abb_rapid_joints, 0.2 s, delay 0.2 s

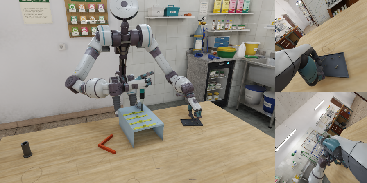R joints 49 38 -41 99 133 -48 11, 615 11 358, -54 84 3, 84 54 3, 0, tips 85 117 98, 32 52 86, 7 51 85. L joints 27 32 -15 97 17 -64 29, 709 350 17, 5 -1 -100, -99 -16 -5, 0, tips 24 -46 133, 27 -72 135, 9 -54 92. Torso joints 530. Base. Camera 1755 -470 752, -88 30 -37, 33 94 -1
T_ROB_R: MoveAbsJ [48.8,37.6,-41.1,98.5,133.2,-47.9,11.4], vmax, fine, tool0;
T_ROB_R: g_MoveTo 0.0;
T_ROB_R: Set_thumb [84.8,117.1,98.3];
T_ROB_R: Set_index [31.7,51.9,85.7];
T_ROB_R: Set_middle [6.8,51.4,85.1];
T_ROB_L: MoveAbsJ [27.0,32.1,-14.6,97.2,16.7,-63.9,28.8], vmax, fine, tool0;
T_ROB_L: g_MoveTo 0.0;
T_ROB_L: Set_thumb [24.1,-45.6,133.2];
T_ROB_L: Set_index [27.0,-71.6,135.1];
T_ROB_L: Set_middle [8.7,-54.3,92.5];
Set_torso [530.2];
Set_base [0.0,0.0,0.0];

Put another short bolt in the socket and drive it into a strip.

T_ROB_R: MoveAbsJ [48.6,37.5,-41.0,98.3,133.2,-48.1,11.1], vmax, fine, tool0;
T_ROB_R: Set_thumb [83.4,117.9,98.2];
T_ROB_R: Set_index [32.2,53.7,79.3];
T_ROB_R: Set_middle [6.8,53.4,78.1];
T_ROB_L: MoveAbsJ [27.1,32.1,-14.6,97.2,16.7,-64.0,28.8], vmax, fine, tool0;
T_ROB_L: Set_thumb [24.2,-44.9,133.3];
T_ROB_L: Set_index [27.0,-71.8,135.1];
T_ROB_L: Set_middle [8.7,-54.3,92.3];
Set_base [0.1,0.0,0.0];
